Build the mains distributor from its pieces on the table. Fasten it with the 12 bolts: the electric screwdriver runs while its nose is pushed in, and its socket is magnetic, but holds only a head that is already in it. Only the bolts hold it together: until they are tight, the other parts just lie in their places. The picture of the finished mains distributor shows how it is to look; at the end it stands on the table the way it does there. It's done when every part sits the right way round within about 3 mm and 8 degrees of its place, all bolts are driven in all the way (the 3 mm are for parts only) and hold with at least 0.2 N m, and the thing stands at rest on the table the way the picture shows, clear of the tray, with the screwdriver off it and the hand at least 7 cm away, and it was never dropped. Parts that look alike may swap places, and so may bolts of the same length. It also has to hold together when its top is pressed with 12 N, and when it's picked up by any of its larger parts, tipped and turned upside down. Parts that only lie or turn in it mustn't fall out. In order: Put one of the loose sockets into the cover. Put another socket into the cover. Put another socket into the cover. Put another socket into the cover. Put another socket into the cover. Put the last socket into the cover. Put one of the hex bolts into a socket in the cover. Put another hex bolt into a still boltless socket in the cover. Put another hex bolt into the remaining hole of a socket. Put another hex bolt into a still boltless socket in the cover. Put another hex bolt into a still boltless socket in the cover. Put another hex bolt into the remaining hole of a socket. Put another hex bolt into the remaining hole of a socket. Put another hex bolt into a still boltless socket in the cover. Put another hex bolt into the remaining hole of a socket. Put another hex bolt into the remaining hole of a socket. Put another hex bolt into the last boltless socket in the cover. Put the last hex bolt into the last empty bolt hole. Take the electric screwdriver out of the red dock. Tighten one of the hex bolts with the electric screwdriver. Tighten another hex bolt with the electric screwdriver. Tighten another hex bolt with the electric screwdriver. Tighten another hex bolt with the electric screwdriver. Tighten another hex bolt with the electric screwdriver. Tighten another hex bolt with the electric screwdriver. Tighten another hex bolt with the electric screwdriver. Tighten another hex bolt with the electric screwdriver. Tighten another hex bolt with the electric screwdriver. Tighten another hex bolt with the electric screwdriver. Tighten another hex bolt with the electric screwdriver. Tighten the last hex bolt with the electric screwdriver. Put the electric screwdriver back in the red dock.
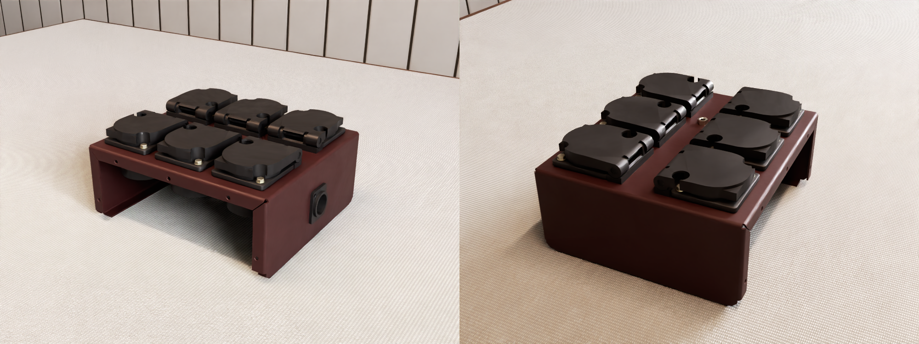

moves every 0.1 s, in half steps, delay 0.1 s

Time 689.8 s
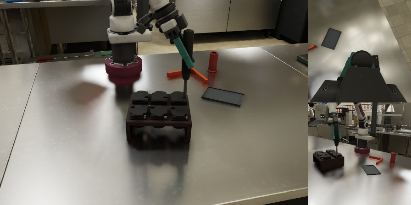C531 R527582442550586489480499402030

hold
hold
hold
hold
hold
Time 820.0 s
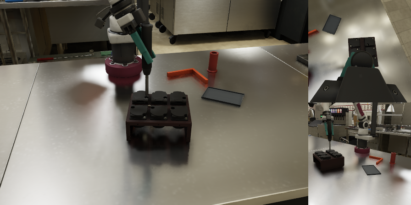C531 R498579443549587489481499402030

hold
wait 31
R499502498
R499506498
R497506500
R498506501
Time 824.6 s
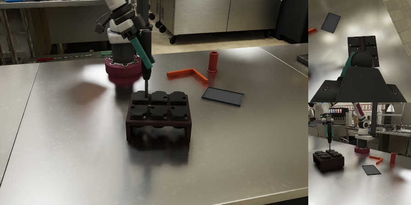C531 R497583443548587489481499402030

hold
hold
hold
R500506500
hold
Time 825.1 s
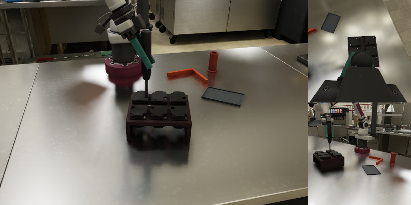C531 R497583443548587489481499402030

R500506500
hold
hold
hold
R500506500
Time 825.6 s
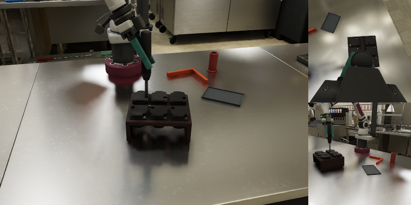C531 R497583442549587489481499402030

hold
R500508500
hold
hold
R501506502
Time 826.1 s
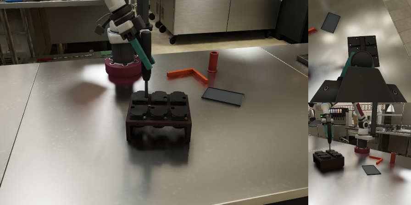C531 R497584442549587489481499402030

hold
hold
R500506500
hold
R500508500
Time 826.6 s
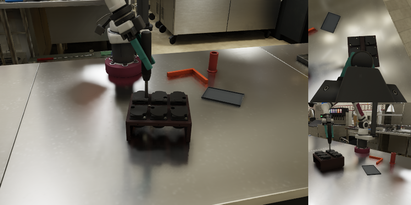C531 R497584443549587489481499402030

hold
hold
hold
hold
R501508502
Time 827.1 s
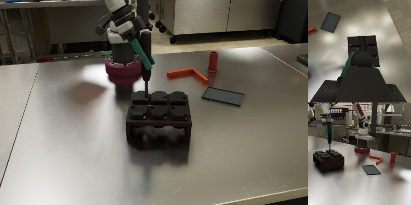C531 R497584443549587489481499402030

hold
hold
hold
R500508500
hold
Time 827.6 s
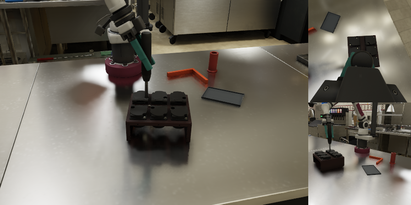C531 R497584443548587489481499402030

hold
hold
hold
R500508500
hold
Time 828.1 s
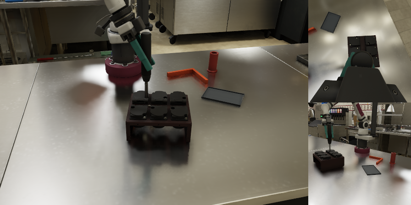C531 R497585443549587489481499402030

hold
hold
hold
hold
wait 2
R501504502
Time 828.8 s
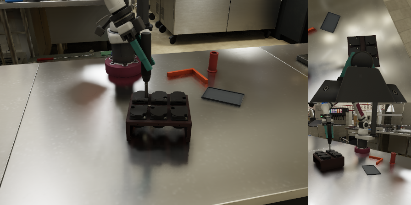C531 R497585443549587489481499402030

R501500502
R501494502
R500490500
R500486500
R500472500
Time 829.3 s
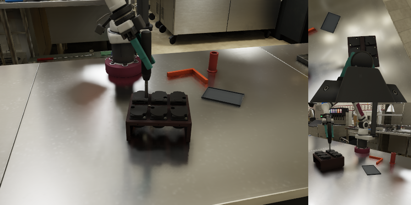C531 R497583443548587489481499402030

R495474504
R486484515
R475494527
R468494536
R465496539
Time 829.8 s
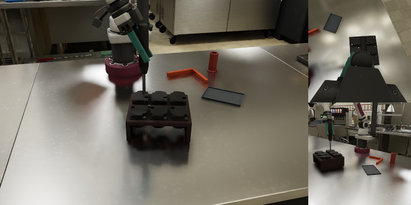C531 R494579447549587489480498402030

R469502532
R480504520
R491504511
R497502503
hold
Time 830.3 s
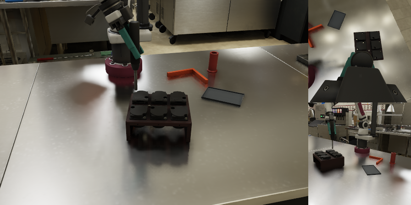C531 R488580453548587489481499402030

R500500500
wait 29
R500500500
R500502500
R500504500
R500504500
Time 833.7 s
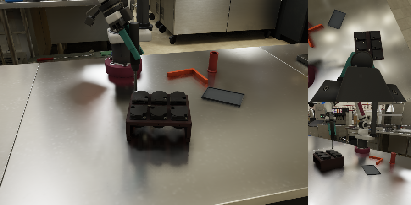C531 R488580453548587489481499402030

R502504499
R502504499
R500504500
R498504501
hold
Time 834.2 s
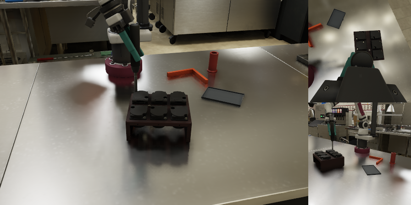C531 R488581452548587489481499402030

R498506501
R500510500
R500512500
R500510500
R500508500
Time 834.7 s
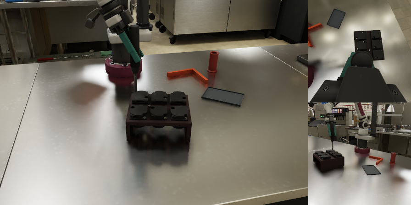C531 R488583452548587489481499402030

R501506502
R501506502
hold
hold
R500506500
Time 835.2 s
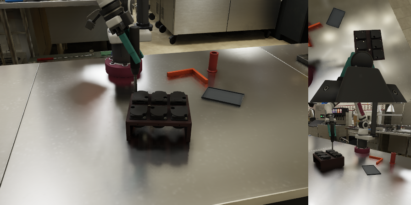C531 R488583452548587489481498402030

hold
hold
hold
hold
hold
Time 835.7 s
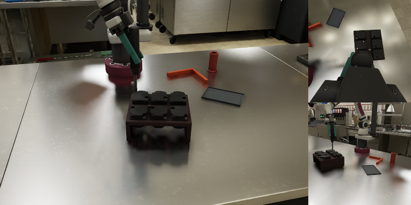C531 R488583452548587489481498402030

hold
hold
R500506500
hold
hold
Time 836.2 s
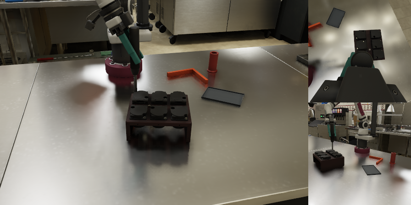C531 R488584452548587489481499402030

hold
hold
R502506499
hold
hold
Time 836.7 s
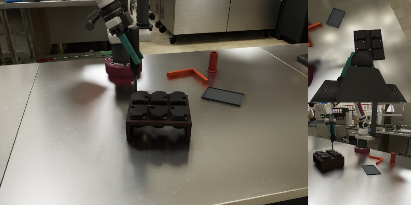C531 R488584452548587490481499402030

R501506502
hold
hold
hold
hold
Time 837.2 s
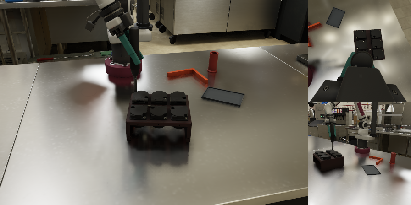C531 R488584452548587489481499402030

hold
hold
hold
hold
hold
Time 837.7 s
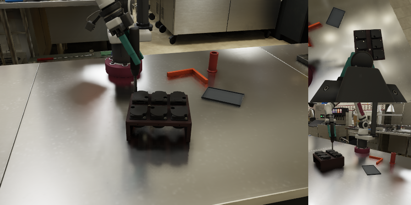C531 R488584452548587489481499402030

R503506500
hold
hold
R500506500
hold
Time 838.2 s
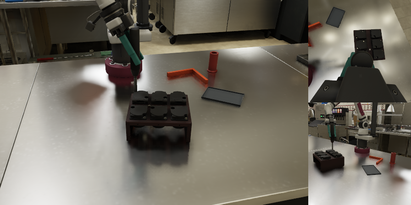C531 R488584452548587490481499402030

R503506500
R503506500
hold
hold
hold
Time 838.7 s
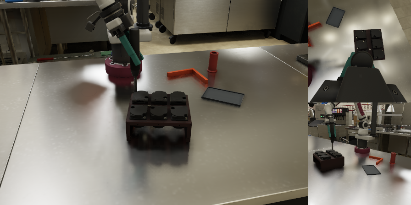C531 R488584452548587489481499402030

hold
hold
hold
hold
hold
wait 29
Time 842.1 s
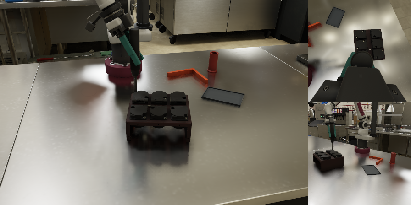C531 R488584452548587489481499402030

hold
hold
hold
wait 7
R501500502
R500494503
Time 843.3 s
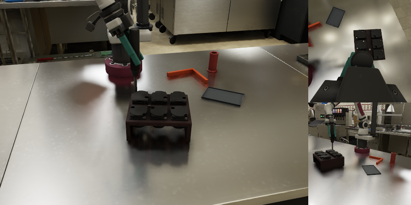C531 R488584452548587489481498402030

R501490502
R500488500
R500478500
R503474500
R516482500
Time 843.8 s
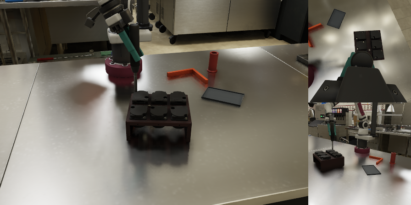C531 R489580453548587489481499402030

R531490499
R548494501
R558494500
R554496498
R541500499
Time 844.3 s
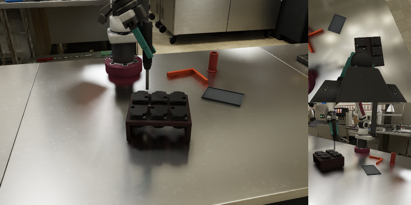C531 R502579452548587489481499402030

R523502499
R507502499
hold
hold
hold
hold
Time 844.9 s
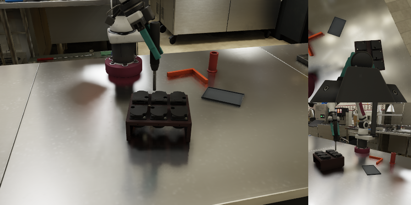C531 R503579452549587489481499402030

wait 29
R498500501
R497504503
R497506503
R498506501
R500506500
R500504500
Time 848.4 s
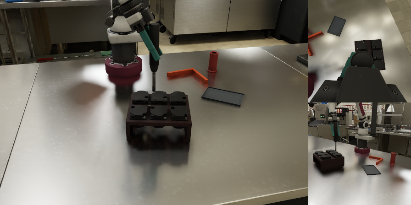C531 R503581452549587489481499402030

R500504500
R499506498
R499508498
R499510498
R502510499
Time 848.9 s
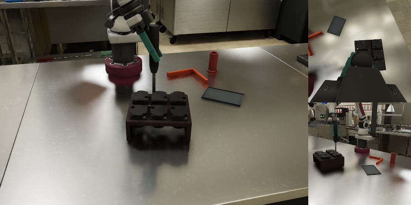C531 R503582452549587490481499402030

R500510500
R500508500
hold
R500506500
hold
